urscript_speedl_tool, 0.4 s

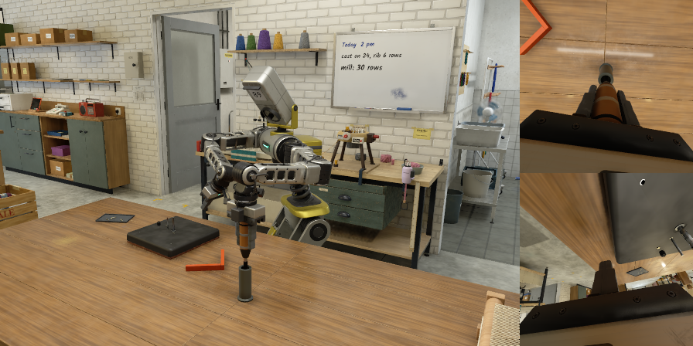R -236 560 1697, -50 79 35, -59 -2 -81, 0. L -39 486 1136, 0 100 0, 75 0 -66, 35. Base. Camera 666, 0 24 97, 100 0 0

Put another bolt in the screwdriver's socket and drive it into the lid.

speedl(in_tool([0.000, 0.000, 0.000, 0.00, 0.00, 0.00]), a=5) # right
rq_move(255) # right
speedl(in_tool([0.020, -0.037, -0.190, 0.00, 0.00, 0.00]), a=5) # left
rq_move(196) # left
set_base([0.000, 0.000, 0.000])
